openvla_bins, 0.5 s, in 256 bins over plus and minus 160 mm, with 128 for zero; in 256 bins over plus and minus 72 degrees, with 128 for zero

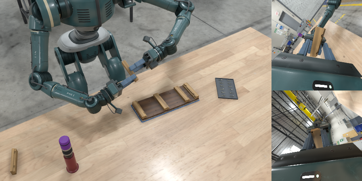R -12 -54 1173, 81 -55 20, -9 23 97, 28. L -18 -91 1182, -83 53 -19, -8 23 97, 46. Base. Camera 949, 1 -72 -70

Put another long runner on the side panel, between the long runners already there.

128 128 128 128 128 128 0 128 128 128 128 128 128 17 128 128 128
